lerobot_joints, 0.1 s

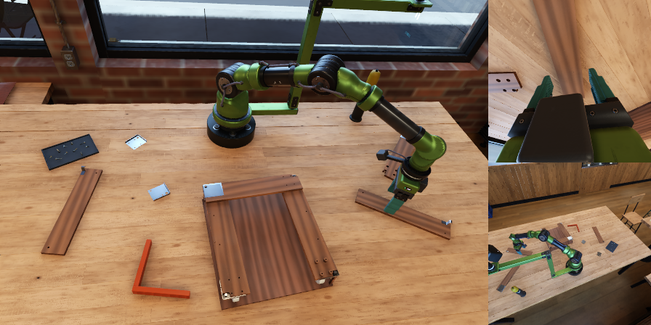R joints -44 57 15 57 -37 79 -22, 354 443 45, 0 -1 -100, 85 -53 0, 72. Camera 837 -120 778, -66 14 -74, 12 99 8
{"j1.pos": -44.3, "j2.pos": 57.5, "j3.pos": 15.2, "j4.pos": 57.2, "j5.pos": -36.8, "j6.pos": 79.3, "j7.pos": -22.3, "grip.pos": 77}

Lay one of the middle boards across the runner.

{"j1.pos": -44.3, "j2.pos": 57.8, "j3.pos": 15.2, "j4.pos": 57.2, "j5.pos": -36.7, "j6.pos": 78.8, "j7.pos": -22.1, "grip.pos": 77}
